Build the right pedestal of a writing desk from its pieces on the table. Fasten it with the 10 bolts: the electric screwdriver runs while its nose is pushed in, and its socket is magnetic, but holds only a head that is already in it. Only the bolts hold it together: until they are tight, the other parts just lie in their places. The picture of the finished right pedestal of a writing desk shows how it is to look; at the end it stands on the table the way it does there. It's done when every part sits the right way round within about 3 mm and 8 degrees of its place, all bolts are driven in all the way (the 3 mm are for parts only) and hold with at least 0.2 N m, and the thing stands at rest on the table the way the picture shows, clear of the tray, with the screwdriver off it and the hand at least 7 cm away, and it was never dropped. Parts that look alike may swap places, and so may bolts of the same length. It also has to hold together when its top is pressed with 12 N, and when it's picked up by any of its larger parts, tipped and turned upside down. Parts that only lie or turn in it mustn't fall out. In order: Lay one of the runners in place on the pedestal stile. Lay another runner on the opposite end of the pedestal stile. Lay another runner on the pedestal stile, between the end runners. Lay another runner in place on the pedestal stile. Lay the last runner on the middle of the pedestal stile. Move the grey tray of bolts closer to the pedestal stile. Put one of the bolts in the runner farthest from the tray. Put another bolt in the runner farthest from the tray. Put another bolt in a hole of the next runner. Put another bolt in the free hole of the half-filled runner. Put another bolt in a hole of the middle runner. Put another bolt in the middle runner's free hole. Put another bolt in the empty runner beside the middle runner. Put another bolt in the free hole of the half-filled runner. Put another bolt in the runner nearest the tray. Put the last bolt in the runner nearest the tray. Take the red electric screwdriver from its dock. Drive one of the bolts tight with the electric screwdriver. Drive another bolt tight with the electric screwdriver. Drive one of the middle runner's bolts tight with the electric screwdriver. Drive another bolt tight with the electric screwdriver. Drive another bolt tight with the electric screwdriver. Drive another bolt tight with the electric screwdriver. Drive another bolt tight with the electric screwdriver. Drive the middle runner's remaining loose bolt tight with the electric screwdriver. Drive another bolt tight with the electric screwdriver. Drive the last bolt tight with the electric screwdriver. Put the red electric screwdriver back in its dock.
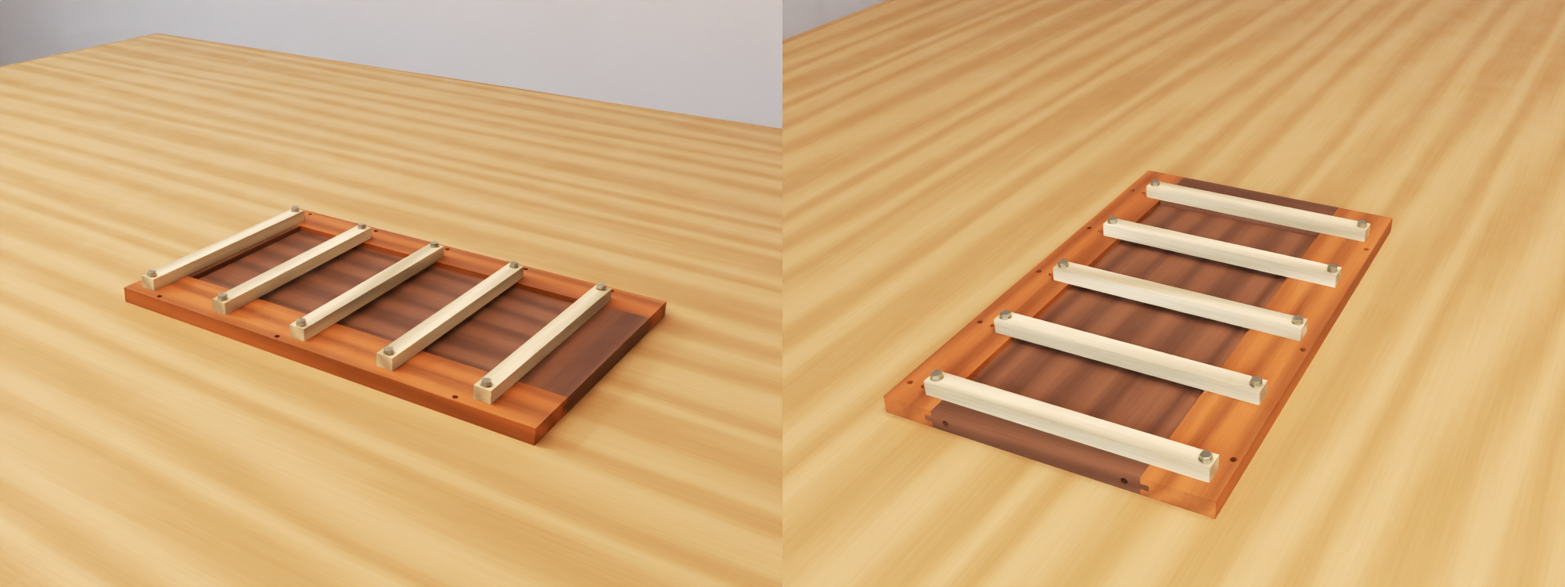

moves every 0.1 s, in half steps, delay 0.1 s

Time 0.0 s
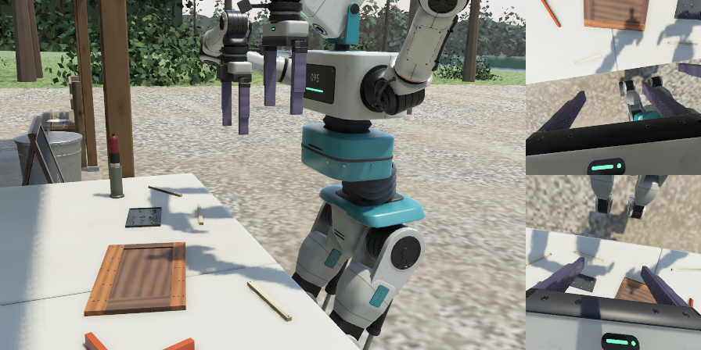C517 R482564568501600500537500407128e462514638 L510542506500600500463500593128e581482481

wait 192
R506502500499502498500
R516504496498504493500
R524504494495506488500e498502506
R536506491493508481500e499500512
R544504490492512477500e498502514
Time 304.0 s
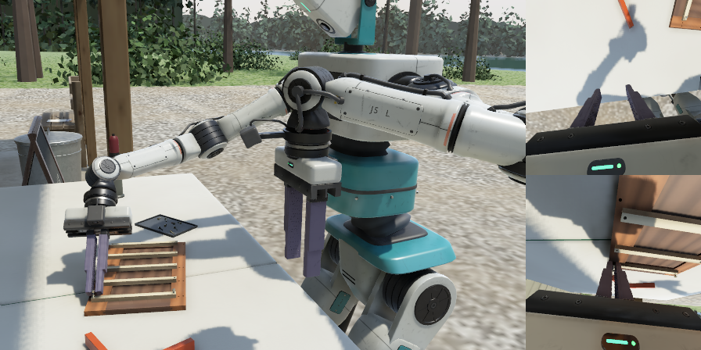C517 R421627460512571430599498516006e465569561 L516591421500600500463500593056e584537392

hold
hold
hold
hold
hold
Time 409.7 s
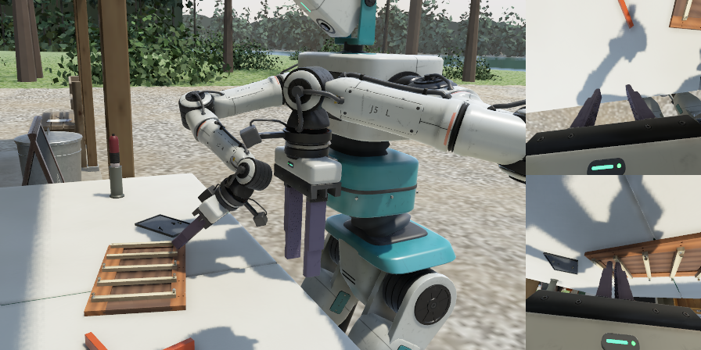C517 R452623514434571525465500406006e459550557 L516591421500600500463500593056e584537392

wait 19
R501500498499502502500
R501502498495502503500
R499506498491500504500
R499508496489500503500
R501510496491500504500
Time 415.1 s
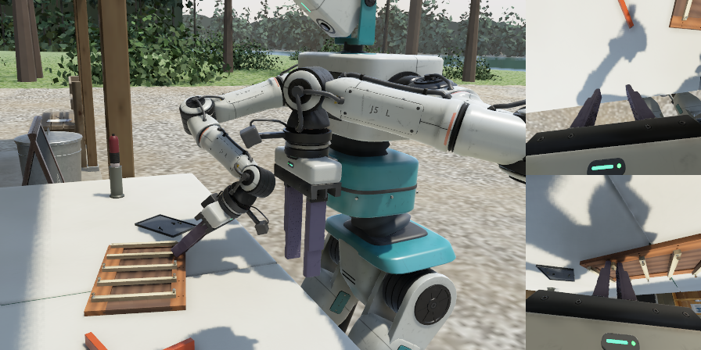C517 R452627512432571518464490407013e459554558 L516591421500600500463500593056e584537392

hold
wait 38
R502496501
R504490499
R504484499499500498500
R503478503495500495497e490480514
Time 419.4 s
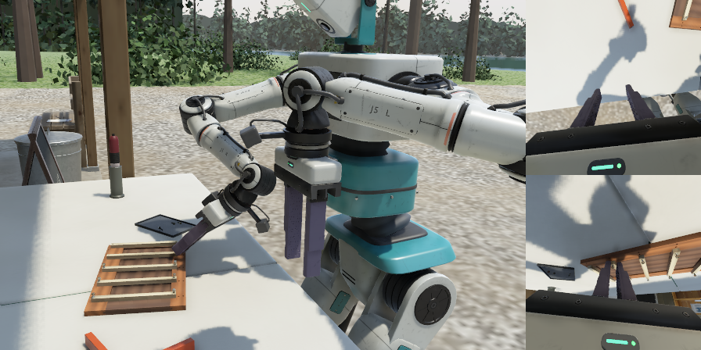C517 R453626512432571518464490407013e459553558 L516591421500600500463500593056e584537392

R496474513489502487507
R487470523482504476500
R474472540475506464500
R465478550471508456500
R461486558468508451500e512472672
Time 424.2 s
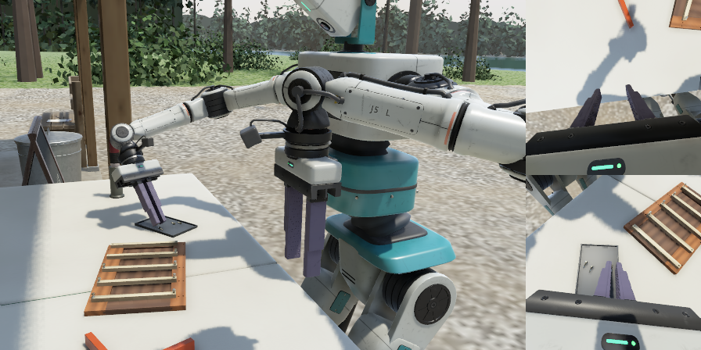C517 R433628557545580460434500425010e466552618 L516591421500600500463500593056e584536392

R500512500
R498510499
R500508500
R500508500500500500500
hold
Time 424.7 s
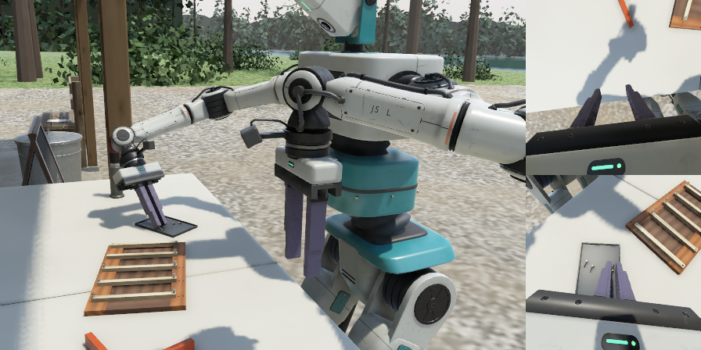C517 R433629558545579460434499425009e466553618 L517591421500600500463500593056e585536392

R500508500501500498490
hold
hold
hold
hold
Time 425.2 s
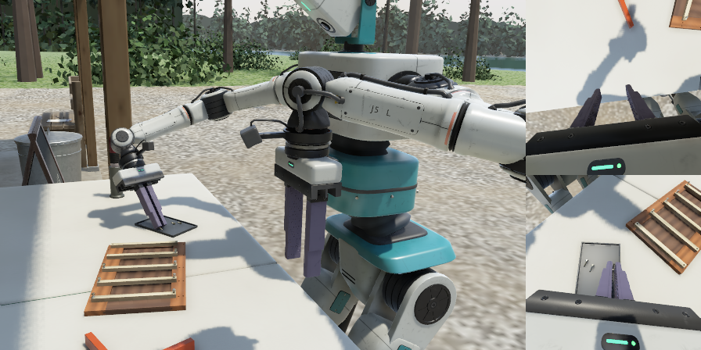C517 R433630558546579460434500425006e466554618 L517591421500600500463500593056e585536392

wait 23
R500498500
R500492500499498502500
R499480496496494505500
R495470488491488510500
R491462481482476518500
R487458471472464525500
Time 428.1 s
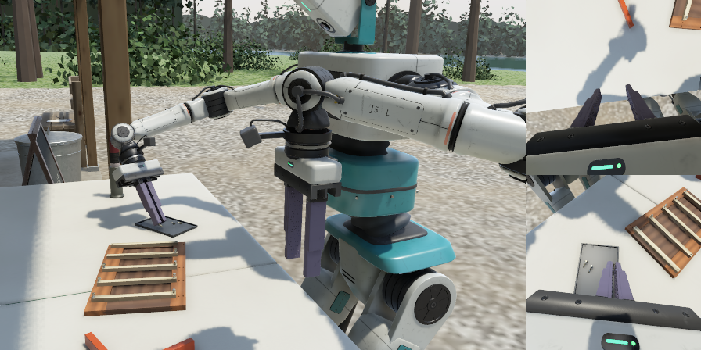C517 R433626557545580459438494422006e466552619 L516591421500600500463500593056e584536392

R486458463466456532500
R485462458464452538500
R484468454463450542500e498492501
R483476451463448543500
R481482449465448544500
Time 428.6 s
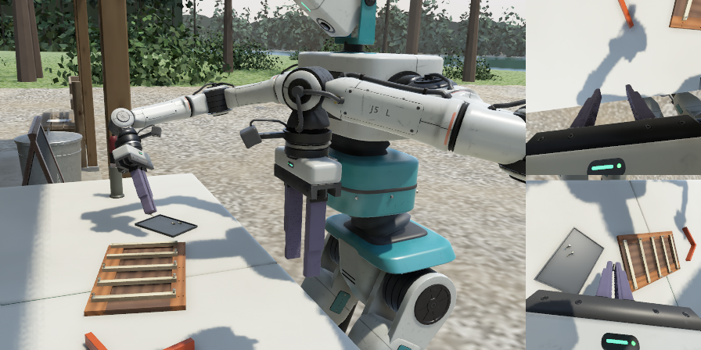C517 R429616546537579452483455412006e466550620 L516591421500600500463500593056e584537392

R480492445467450545500
R478496444468450547500
R477498443469450550500
R477500443471450552500
R477502443473450553500
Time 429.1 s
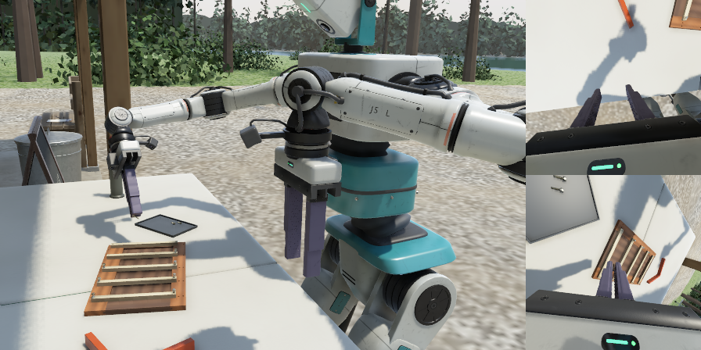C517 R423613531528577443547437438006e464554615 L516591421500600500463500593056e584537392

R476506445475450553500
R478510446474450555500e496514478
R481516449476452556500
R481522451478456554500
R481526455480460548500
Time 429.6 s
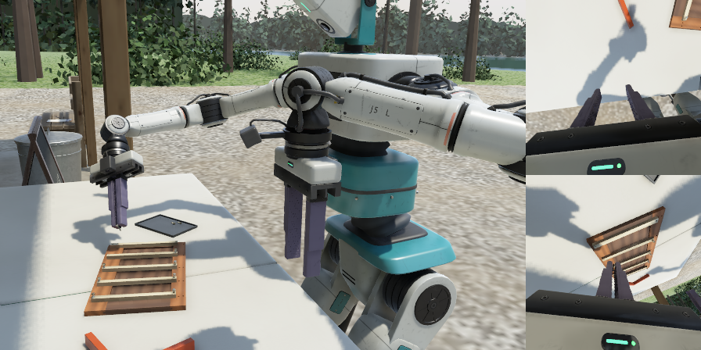C517 R417615516518574435593465486006e463558608 L516591421500600500463500593056e584537392

R485526465484468541500
R491524474489478530500
R494520486495486519500
R497512495
R498506499
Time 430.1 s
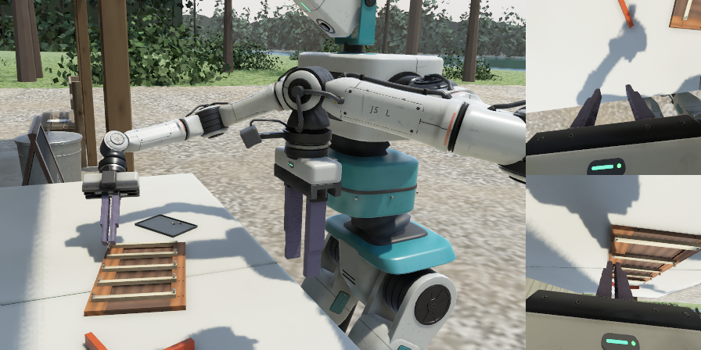C517 R413622508512570430599498515006e463565602 L516591421500600500463500593056e584537392

R500502500499500502500
hold
hold
hold
hold
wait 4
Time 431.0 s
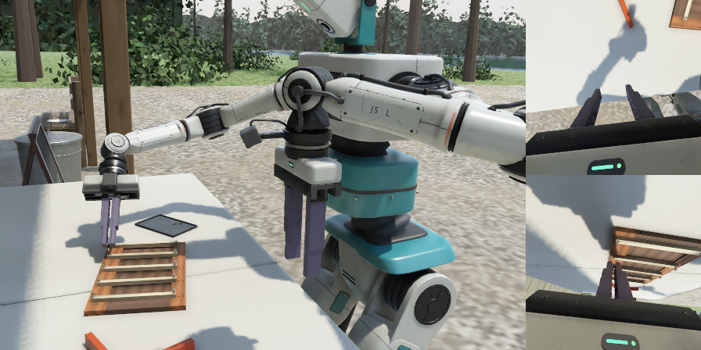C517 R413623507511570430599500516006e463565602 L516591421500600500463500593056e584537392

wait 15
R499502502
R499504502501500504500
R499506504500500506500
R499508504500500506500
R499510502498500506500
R499510502499500504500
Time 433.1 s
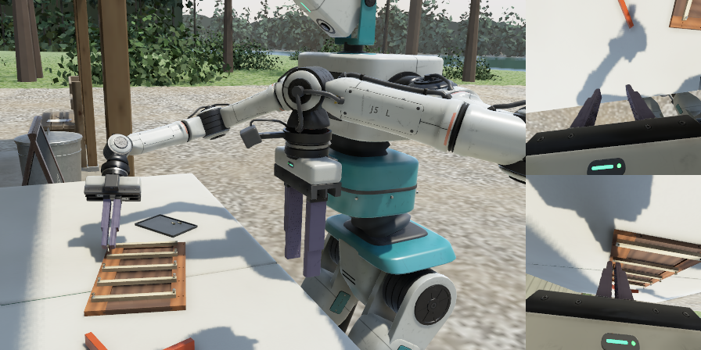C517 R413624508508571430599504516006e464566604 L516591421500600500463500593056e584537392

R499508502
R500506500
R501506498
R500506500
hold
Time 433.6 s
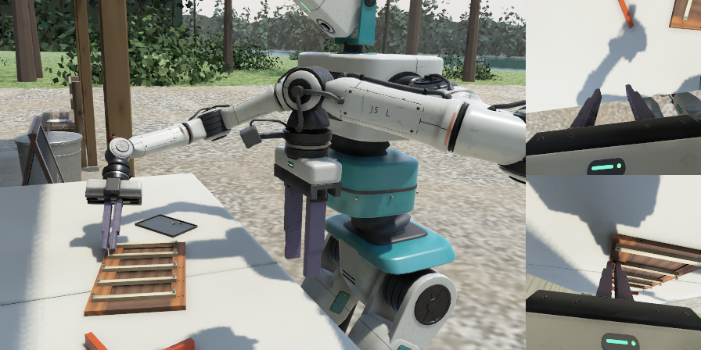C517 R413626508508571430599505516006e465567604 L516591421500600500463500593056e584537392

R500502500
hold
hold
hold
hold
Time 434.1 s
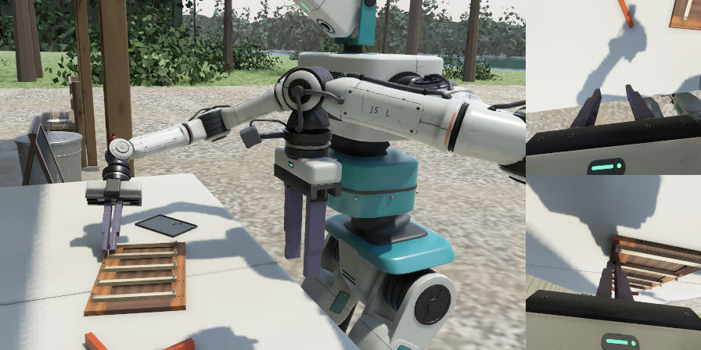C517 R413627508508571430599505516006e465567604 L516591421500600500463500593056e584537392

hold
hold
R500502500
R500502500499500502514
R500502500499500502508
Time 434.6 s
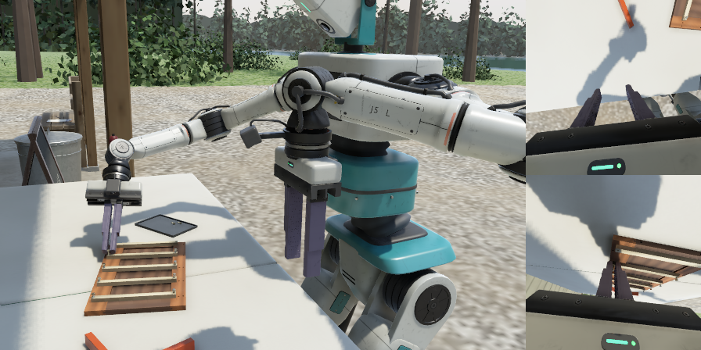C517 R413627508508571430599505516006e465567604 L516591421500600500463500593056e584537392

hold
hold
hold
hold
hold
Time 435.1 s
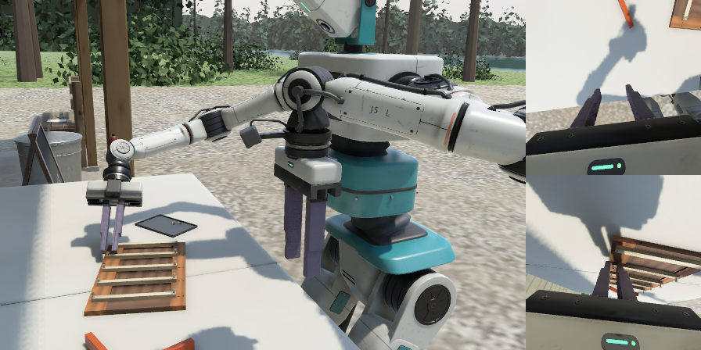C517 R413627508507571430599506516014e465567604 L516591421500600500463500593056e584537392

hold
hold
hold
hold
hold
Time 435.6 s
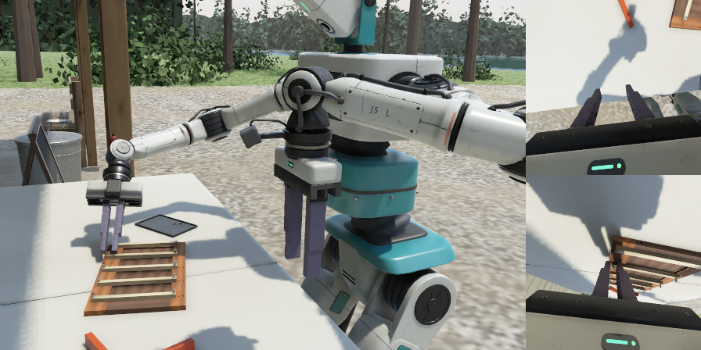C517 R413627508507571430599506516014e465567604 L516591421500600500463500593056e584537392

hold
hold
hold
hold
hold
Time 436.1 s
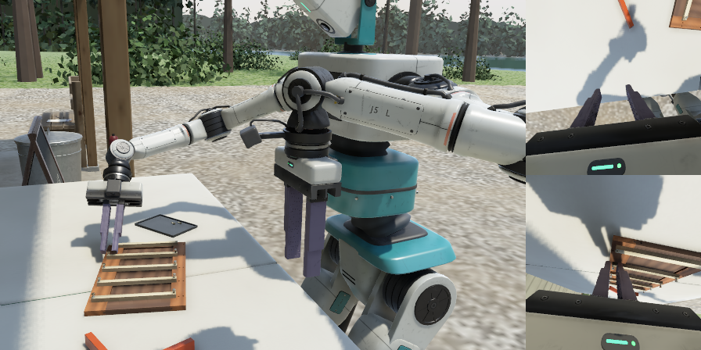C517 R413627508507571430599506516014e465567604 L516591421500600500463500593056e584537392

hold
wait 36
R499498502
R499494502500500500496
R500486508502500501500
R502480515506500502500
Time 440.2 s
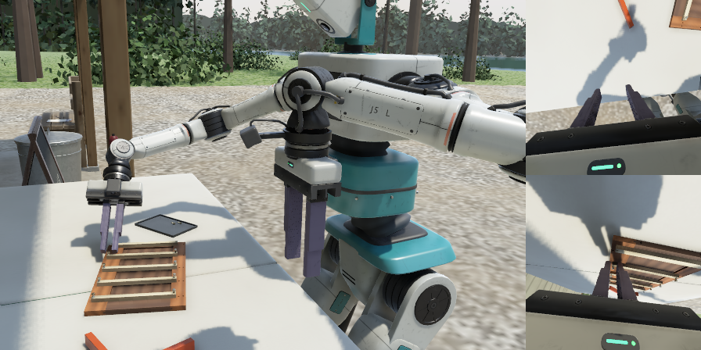C517 R413626508507571430599506516014e465567605 L516591421500600500463500593056e584537392

R508474529513498506506e496468528
R517468544522496510500
R528470562533494516500
R541474576545492519500
R548480586552490521500
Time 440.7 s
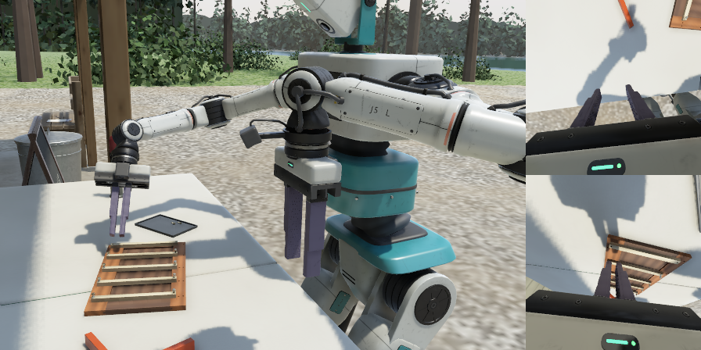C517 R416620517503580440598510518010e465558614 L516591421500600500463500593056e584537392

R549488593556488522500
R550496595559488521500
R551500598559488521500
R551504600559488519500
R553508598560490515500e491488489
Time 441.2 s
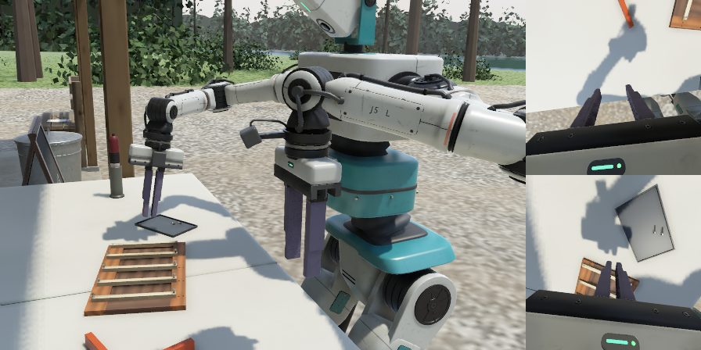C517 R431616544486599490591517537010e466548621 L516591421500600500463500593056e584537392

R550514595561490513500
R547520590561490513500
R542524578553492511500
R534526562541494508500e484508468
R523524542530496504500e485496471
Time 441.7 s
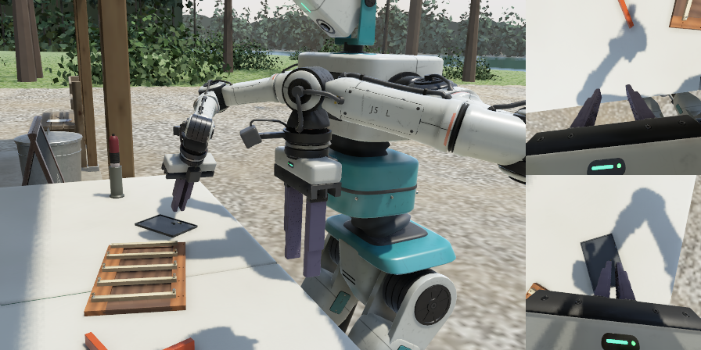C517 R444620569471587539586505551010e464549617 L516591421500600500463500593056e584537392

R510518522518498501500
R506512510e493498488
hold
R500500500500500500500
hold
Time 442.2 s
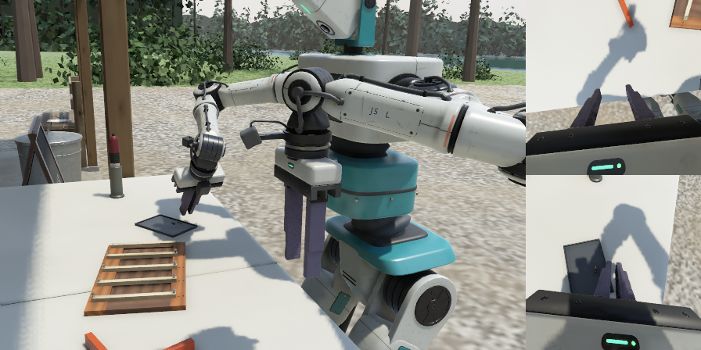C517 R447625576468580551585499553010e461548612 L517591421500600500463500593056e584538392

hold
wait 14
R499500498
R493502496500498500500e496492493
R484504489e492484485
R476506483500498500500
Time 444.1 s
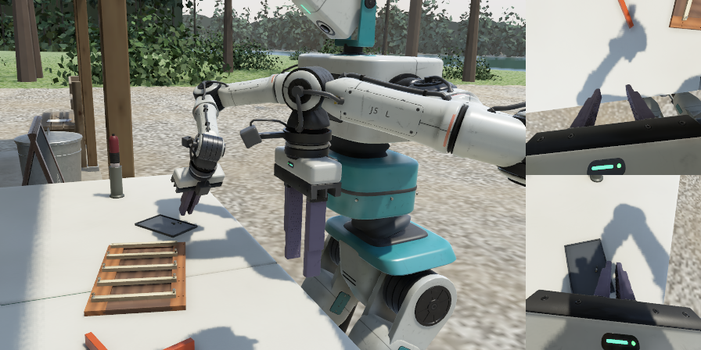C517 R446625575468580551584499554010e461547612 L516591421500600500463500593056e584537392

R472508480500496500500
R472510480500496500500e491498479
R476512483
R484514489500498500500
R493514496
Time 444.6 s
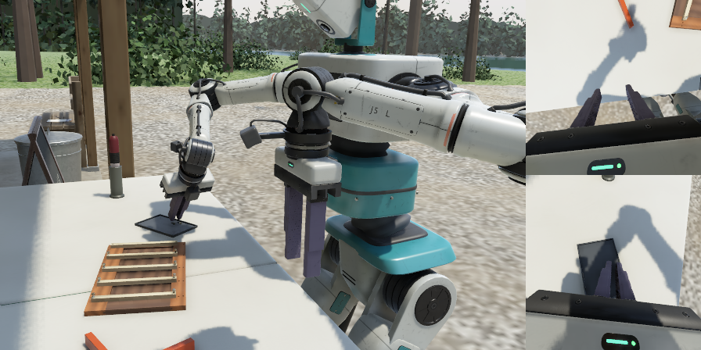C517 R439627570467580550583499556010e459546606 L516591421500600500463500593056e584537392

R496514499
R498510499
R500506500
R502504501
hold
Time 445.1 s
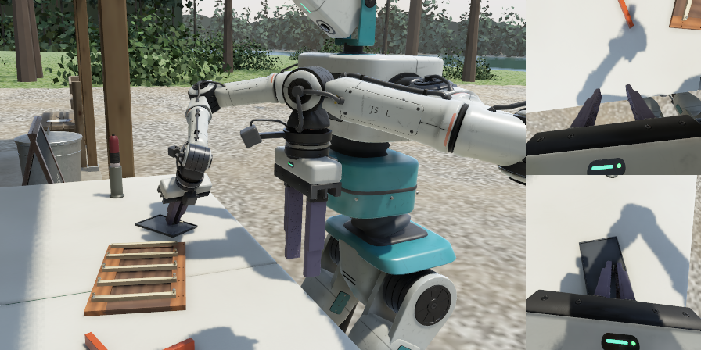C517 R438630569466580550583499556010e459547605 L516591421500600500463500593056e584537392

hold
R500504500500500500490
hold
hold
hold
R502504501
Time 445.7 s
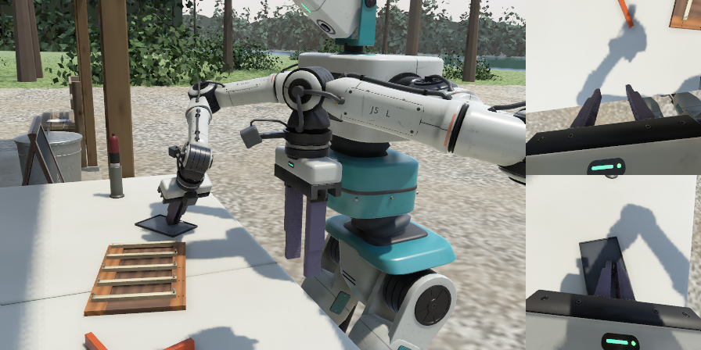C517 R438630569466579550583500556006e458548605 L517591421500600500463500593056e584537392

hold
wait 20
R502504501499500498500
R502496499
R503486497495500496500
R503470490484502498500
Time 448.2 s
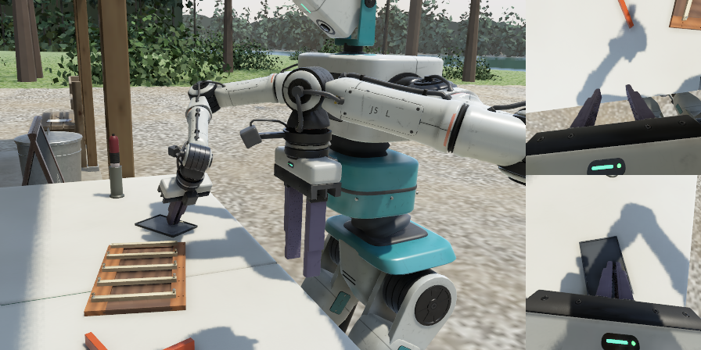C517 R439629569467580550582499557006e458547605 L516591421500600500463500593056e584537392

R505460481471506494500
R510458465454510487500
R512458451440514483500
R515462440433516479500
R518472430428516475500e552486575
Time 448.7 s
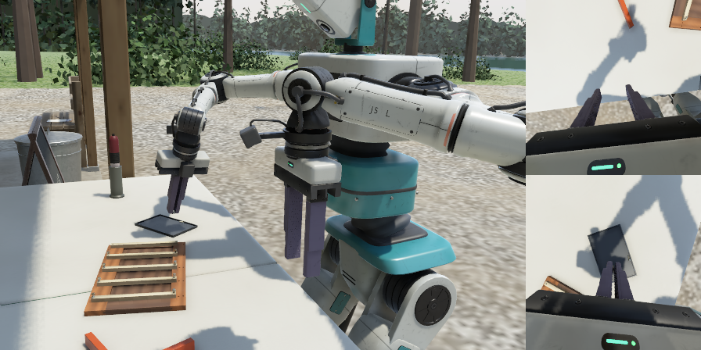C517 R441619560479596516588512546006e465541620 L516591421500600500463500593056e584537392

R520486421427518471500
R522498415428518469500
R521510419428516467500
R518518430435514467500
R511526445446512472500
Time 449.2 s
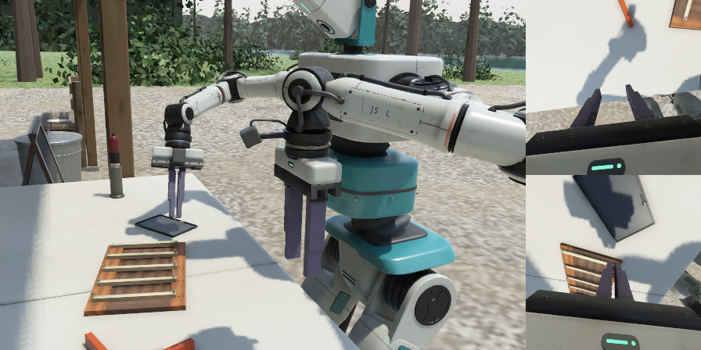C517 R447617538504588453597508523006e477542635 L516591421500600500463500593056e584537392

R507528460458510478500
R504526478475506487500
R503520490488504492500
hold
R502504499500500500500
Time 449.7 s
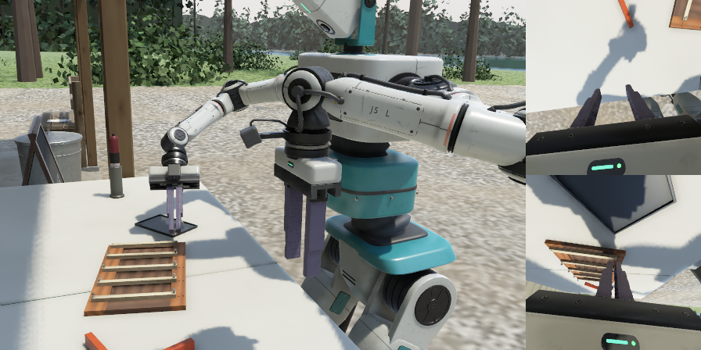C517 R448623530511571430599499515006e479549637 L516591421500600500463500593056e584537392

hold
hold
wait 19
R500504500499500502500
R500508500
R502510501499500504500
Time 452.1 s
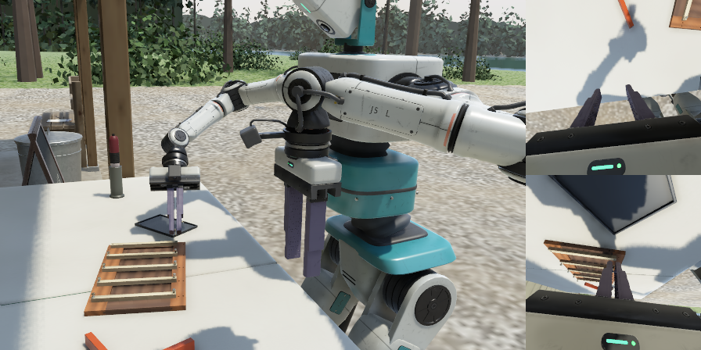C517 R448623530511571430599500515006e479549637 L516591421500600500463500593056e584537392

R501510498
R500510500501500504500
R500510500
R500508500
R500506500
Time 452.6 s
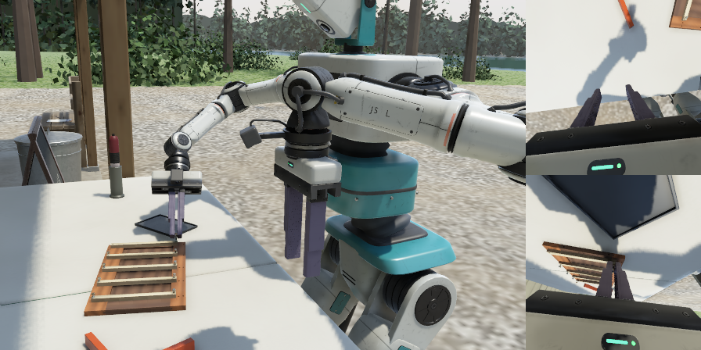C517 R448626530509571430599503516006e479550637 L516591421500600500463500593056e584537392

R500504500
R500504500
R500504500
hold
hold
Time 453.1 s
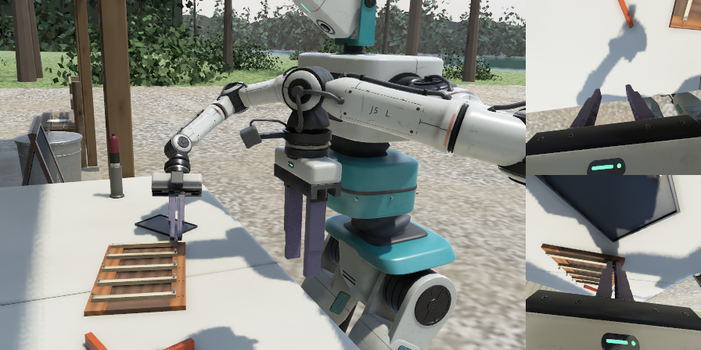C517 R448627530509571430599503515006e479550636 L516591421500600500463500593056e584537392

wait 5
R500502500
R500502500500500500515
R501502498500500500507
hold
hold
hold
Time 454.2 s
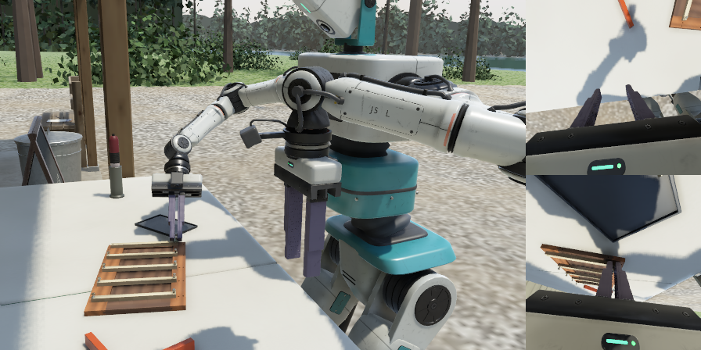C517 R448628530509571430599503515013e479551636 L516591421500600500463500593056e584537392

hold
hold
hold
hold
hold
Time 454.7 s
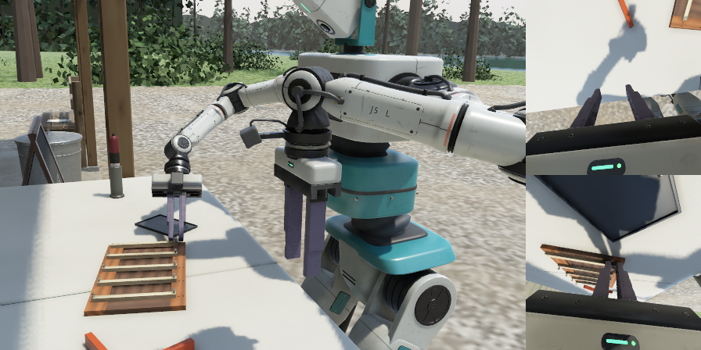C517 R448628530509571430599503515013e479551636 L516591421500600500463500593056e584537392

hold
hold
hold
hold
hold
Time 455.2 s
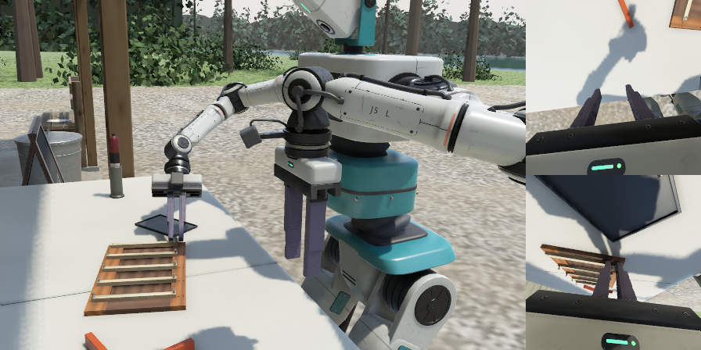C517 R448628530509571430599503515013e479551636 L516591421500600500463500593056e584537392

hold
hold
hold
hold
hold
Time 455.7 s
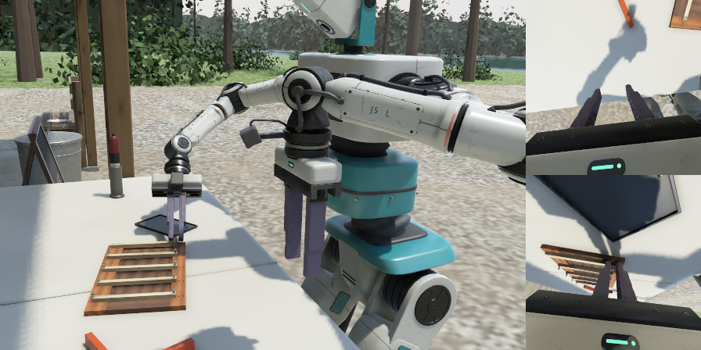C517 R448628530509571430599503515013e479551636 L516591421500600500463500593056e584537392

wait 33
R499498502
R499494504
R498488506500500500497
R499482510504500501507
R501476517509498505500
R502472530521496512500
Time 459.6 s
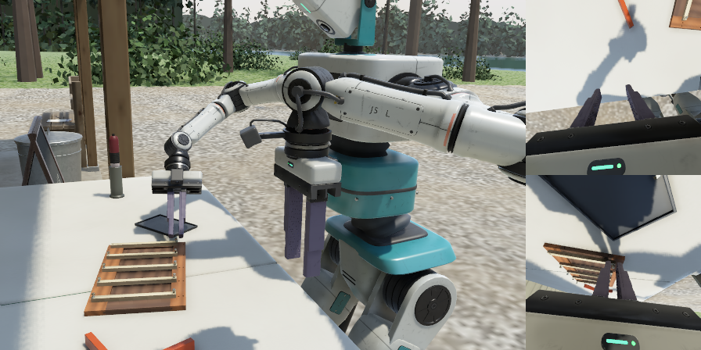C517 R448625531508572431599503515013e480549637 L516591421500600500463500593056e584537392

R503470540534492518500e500464506
R504472553550490522500
R502478567561488528500
R502486575565486529500
R504492582569486528500
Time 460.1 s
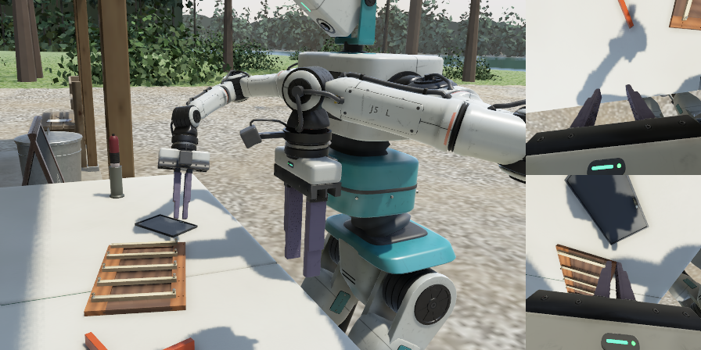C517 R449618544497593463595513527010e479541638 L516591421500600500463500593056e584537392

R505500585572486525500
R505508585571486522500e448500440
R506518581569486520500
R505524570566488517500
R506528554555490511500
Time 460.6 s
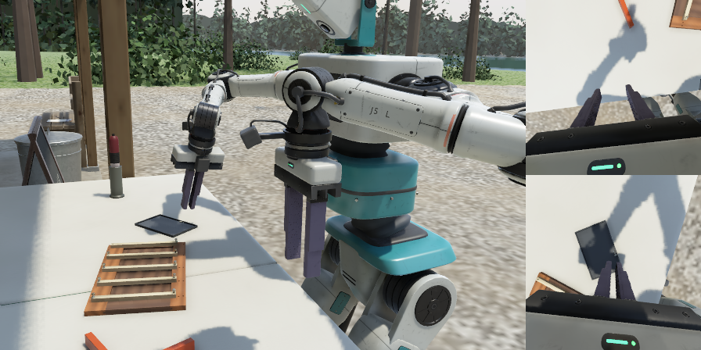C517 R450618567476594523587511548010e468541625 L517591421500600500463500593056e584537392

R506526537541492508500e469514439
R506522523524496503500e479500457
R503516511512498501500
hold
hold
